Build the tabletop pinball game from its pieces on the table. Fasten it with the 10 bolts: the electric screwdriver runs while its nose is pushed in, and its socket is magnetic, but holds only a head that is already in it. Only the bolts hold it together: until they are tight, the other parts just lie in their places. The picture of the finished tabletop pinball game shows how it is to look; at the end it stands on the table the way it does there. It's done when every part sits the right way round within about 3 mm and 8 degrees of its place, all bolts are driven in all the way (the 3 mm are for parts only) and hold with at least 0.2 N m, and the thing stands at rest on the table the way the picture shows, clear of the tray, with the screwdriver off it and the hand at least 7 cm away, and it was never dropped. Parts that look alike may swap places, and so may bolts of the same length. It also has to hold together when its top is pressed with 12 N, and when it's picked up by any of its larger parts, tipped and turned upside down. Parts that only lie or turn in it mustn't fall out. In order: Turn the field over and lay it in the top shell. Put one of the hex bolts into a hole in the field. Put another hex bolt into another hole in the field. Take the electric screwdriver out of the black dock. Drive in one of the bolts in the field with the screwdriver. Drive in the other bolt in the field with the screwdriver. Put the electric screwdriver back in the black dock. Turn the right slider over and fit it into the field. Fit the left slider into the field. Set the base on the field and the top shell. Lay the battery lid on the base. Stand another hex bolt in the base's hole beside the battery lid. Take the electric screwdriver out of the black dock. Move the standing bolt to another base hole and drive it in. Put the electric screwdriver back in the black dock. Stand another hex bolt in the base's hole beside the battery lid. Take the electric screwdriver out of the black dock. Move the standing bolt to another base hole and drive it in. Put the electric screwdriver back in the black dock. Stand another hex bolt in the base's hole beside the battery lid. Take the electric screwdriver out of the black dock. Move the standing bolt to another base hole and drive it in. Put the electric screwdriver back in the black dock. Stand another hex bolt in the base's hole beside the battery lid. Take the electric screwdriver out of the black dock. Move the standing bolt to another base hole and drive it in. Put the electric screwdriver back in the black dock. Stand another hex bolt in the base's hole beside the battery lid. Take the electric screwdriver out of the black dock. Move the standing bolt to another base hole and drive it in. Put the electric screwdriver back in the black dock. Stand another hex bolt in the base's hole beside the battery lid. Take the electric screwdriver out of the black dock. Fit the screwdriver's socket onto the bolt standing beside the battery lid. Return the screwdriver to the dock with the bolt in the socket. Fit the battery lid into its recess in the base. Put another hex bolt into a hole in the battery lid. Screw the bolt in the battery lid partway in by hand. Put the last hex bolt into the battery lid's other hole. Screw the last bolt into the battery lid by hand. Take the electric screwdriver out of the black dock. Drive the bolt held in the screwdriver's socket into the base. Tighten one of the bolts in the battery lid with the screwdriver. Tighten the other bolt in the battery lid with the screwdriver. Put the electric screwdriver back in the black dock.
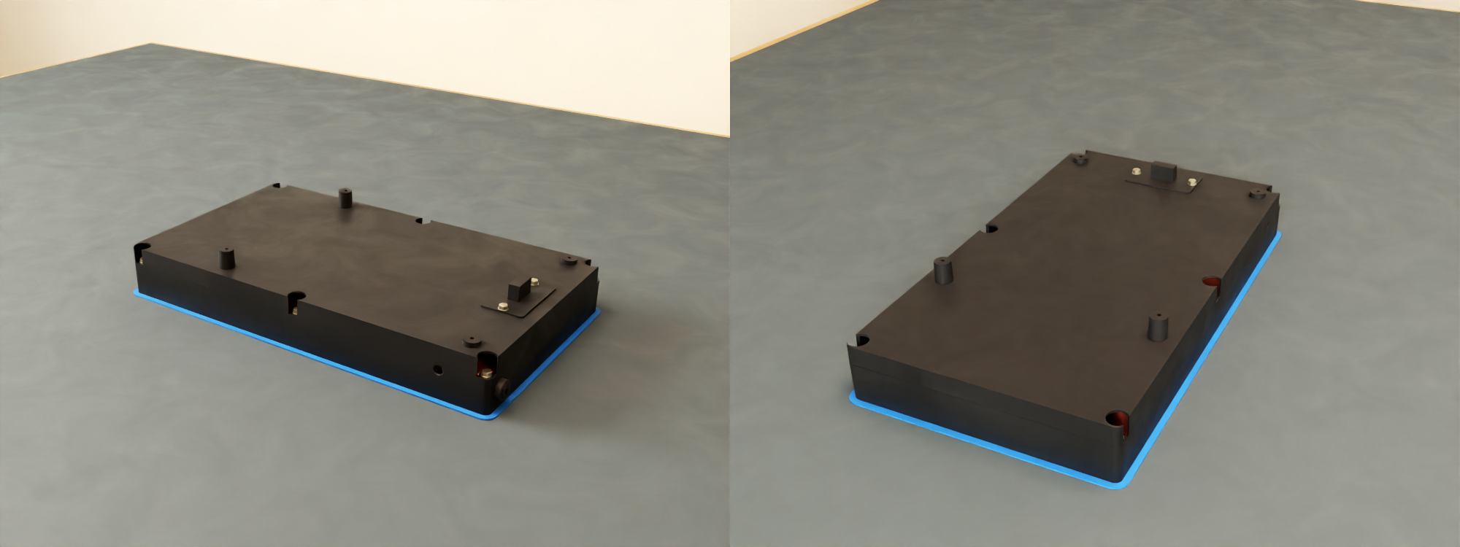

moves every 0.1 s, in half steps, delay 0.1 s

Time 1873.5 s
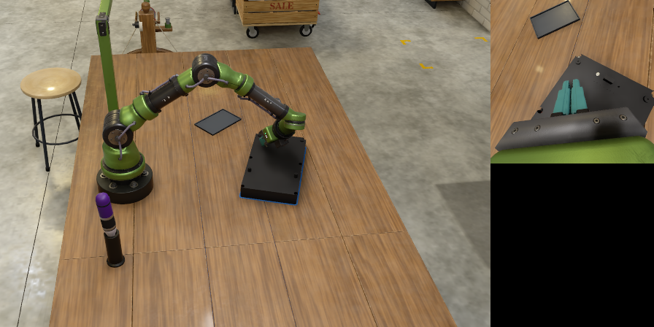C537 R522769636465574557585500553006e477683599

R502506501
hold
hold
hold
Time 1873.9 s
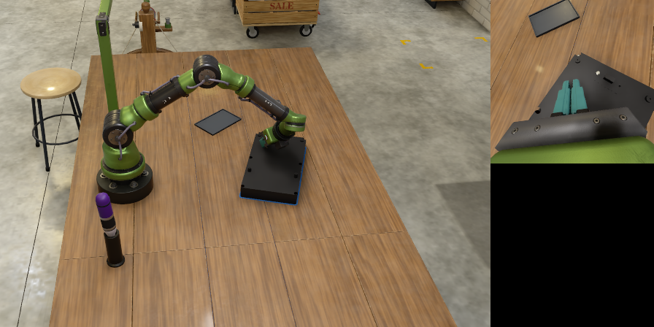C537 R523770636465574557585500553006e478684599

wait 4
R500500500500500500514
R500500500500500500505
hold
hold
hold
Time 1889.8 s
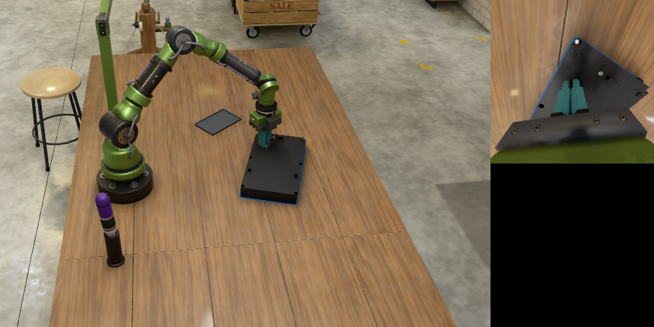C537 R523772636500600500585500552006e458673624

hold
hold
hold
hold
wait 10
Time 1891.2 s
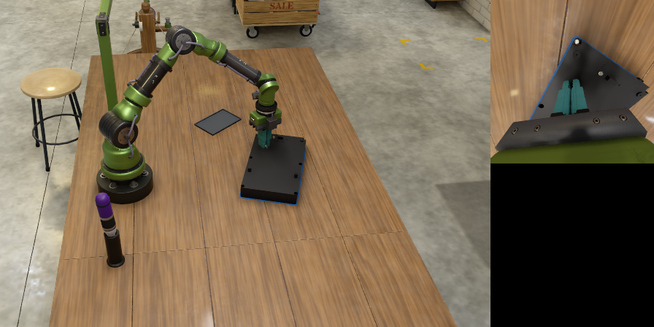C537 R523772636500600500585500552006e458673624

hold
hold
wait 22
R500498500
R498486499500502500500
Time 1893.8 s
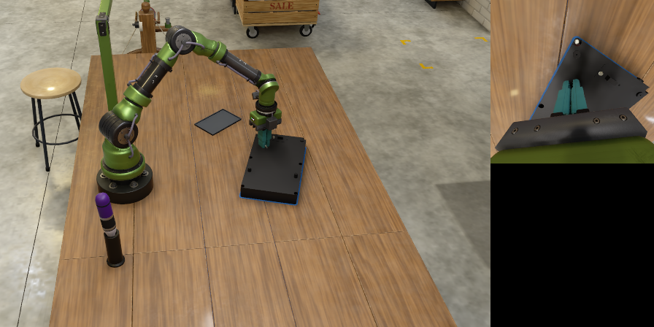C537 R523772636500600500585500552006e458673624

R499472496504506501500
R499466485511514504500
R500468475520524509500
R497472465528532511500
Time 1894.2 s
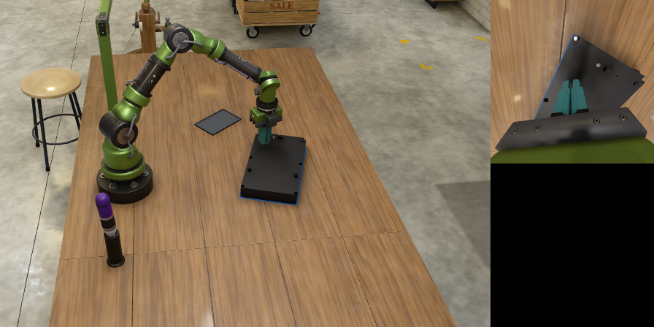C537 R522767634498600506589499545006e457670621

R496476461532538510500
R498478460534540507500
R501484458534542505500
R501490458537542502500
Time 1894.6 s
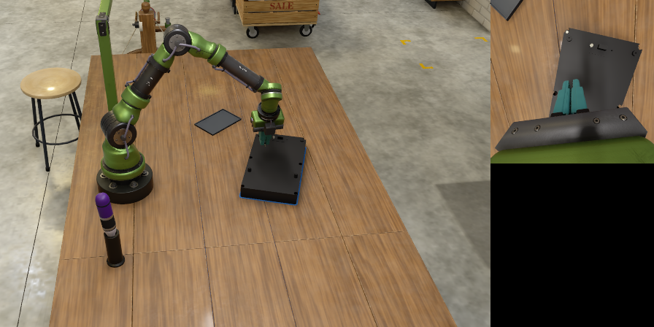C537 R522761625497595531598498517006e458666610

R503492457536542499500
R504492455535542497500
R504494455536542493500
R507496454535542490500
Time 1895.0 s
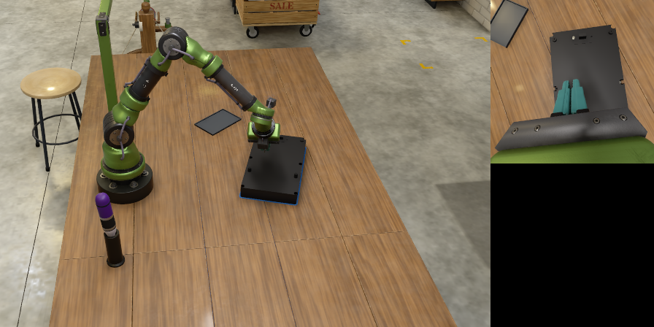C537 R523760616512583555599496484006e457663599

R507496454533542488500
R509494452534542486500
R512492451533544483500
R510492449531544481500
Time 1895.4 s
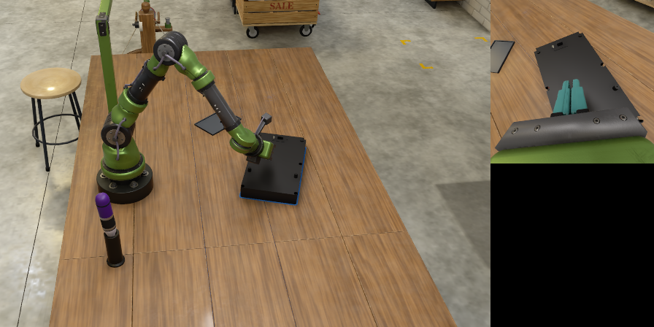C537 R525758606539564566588496452006e456662589

R507494446528544480500
R507498446526542477500
R507502447524540476500
R507502452520536477500
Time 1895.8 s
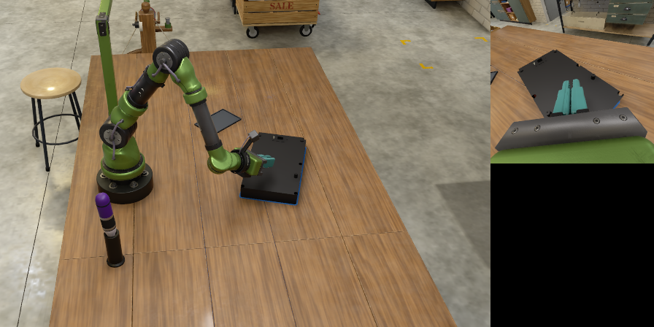C537 R526758594569541560567496426006e457664580

R505506459515532480500
R504516470511524485500
R503522478508516490500
R502524488504508495500
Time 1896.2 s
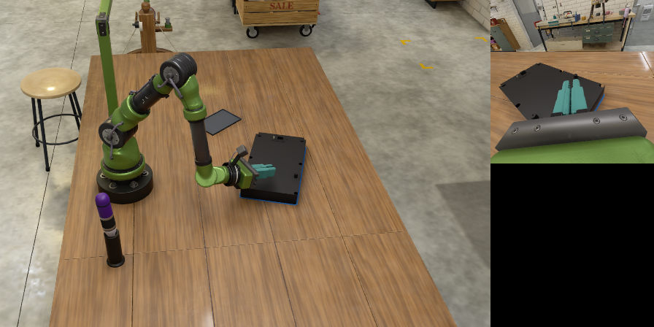C537 R528760586585525547549497413006e462669573

R501522496
hold
hold
hold
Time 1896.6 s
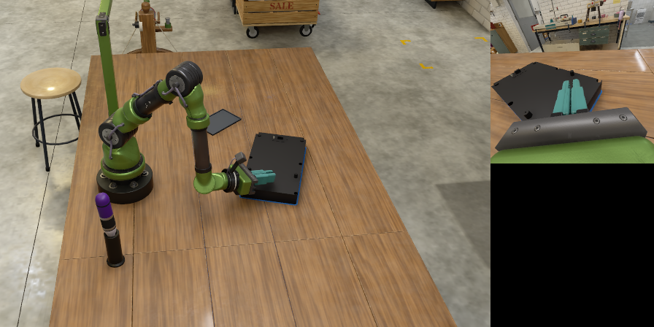C537 R528763585586523545547497412006e466674570

hold
hold
hold
hold
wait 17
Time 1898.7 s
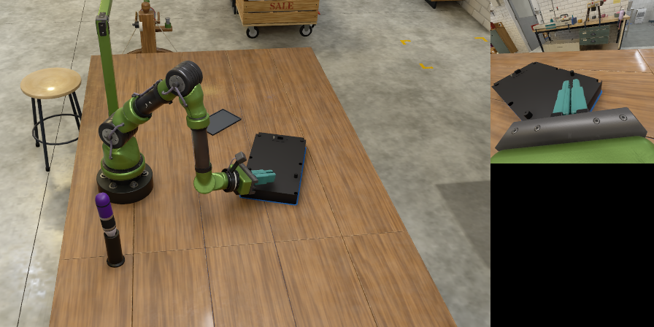C537 R528763585586523546547497412006e466674570

R500502500
R500508500
R500516500
R500518500
R500516500
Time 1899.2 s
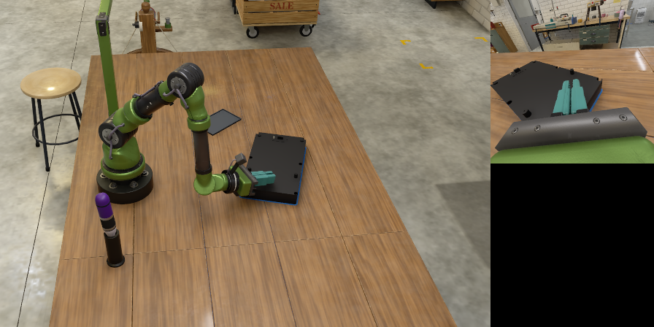C537 R528765585586523546547497412006e467675569

R500510500
R500506500
hold
hold
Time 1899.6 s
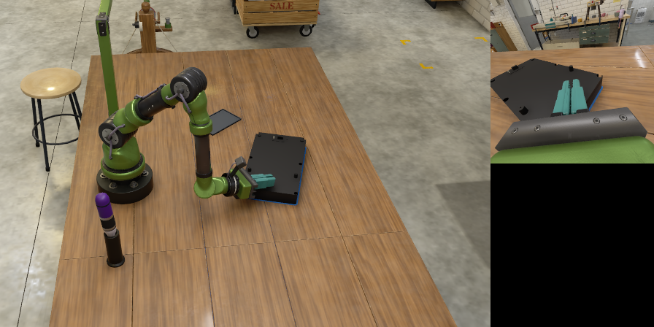C537 R528767585586523546547497412006e469677568

hold
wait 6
R500502500500500500514
hold
hold
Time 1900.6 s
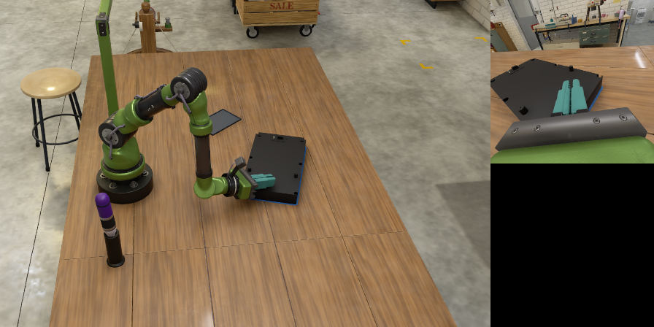C537 R528767585586523546547497412006e469677568

hold
hold
hold
R500500500499502504500
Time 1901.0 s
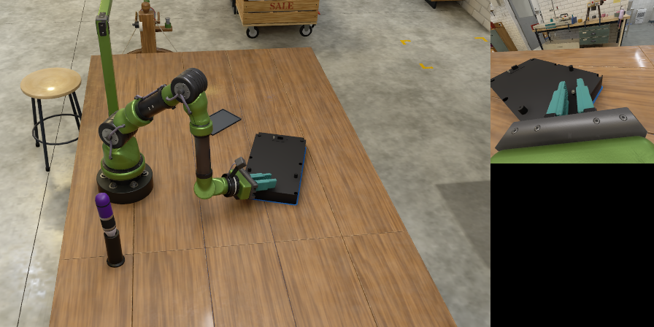C537 R528768585586523546547497412020e469678568

R500498500493510517500
R500498500488518525500
R501498498484522529500
R501502498486522531500
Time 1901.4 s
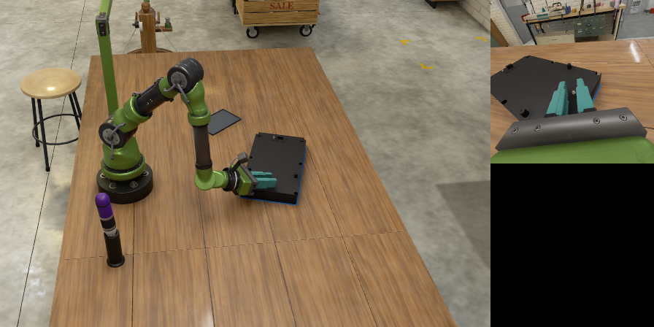C537 R528767585586534538541497409020e465672574

R501502498488524530500
R501502498491528529500
R499502497493530529500
R498502499495532530500
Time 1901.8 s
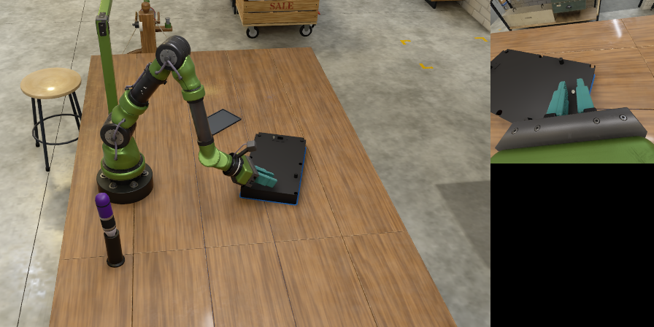C537 R528768584581556518524496403020e457663587

R498502499496534530500
R498502499499534529500e479492552
R496504499501536528500
R496502499502540526500
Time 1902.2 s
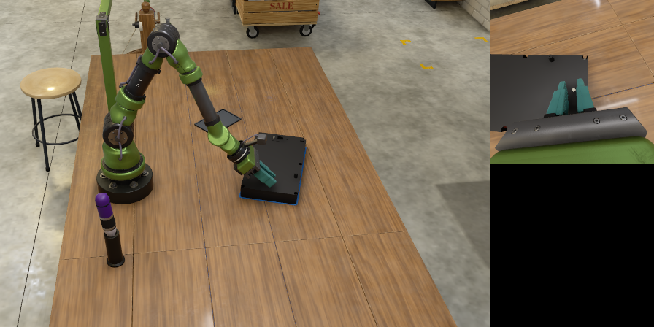C537 R528768584569573498501496400020e450659596

R496502499505542525500
R497502501507542523500e504510539
R498502499508544521500
R496502499508548521500
